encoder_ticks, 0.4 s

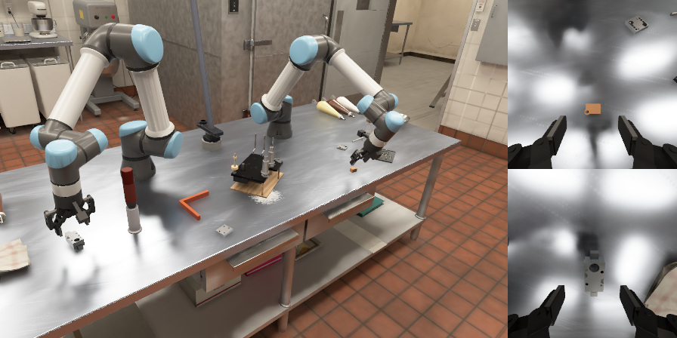R joints -56 15 116 126 99 -64, 412 -768 74, -18 -2 -98, 15 -99 -1, 75. L joints -8 34 85 91 99 -16, 622 402 70, -49 10 -86, 19 98 0, 71. Camera 1461 -911 775, -68 56 -46, 62 79 4
1411,2219,3364,3483,3175,1317,75,1958,2434,3017,3078,3179,1862,71

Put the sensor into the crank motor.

1412,2219,3364,3484,3176,1318,75,1957,2436,3022,3085,3179,1861,46
